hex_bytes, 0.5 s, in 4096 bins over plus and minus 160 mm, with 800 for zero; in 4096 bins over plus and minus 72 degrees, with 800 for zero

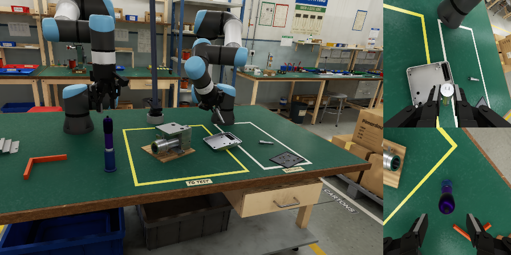R -287 281 889, 0 100 0, -45 0 -89, 58. L 131 335 1137, 40 72 57, 83 -55 10, 19. Camera 544, 2 36 93, 100 -7 0

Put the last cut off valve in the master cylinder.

80180080080080080051A88D465461743854B80FFC
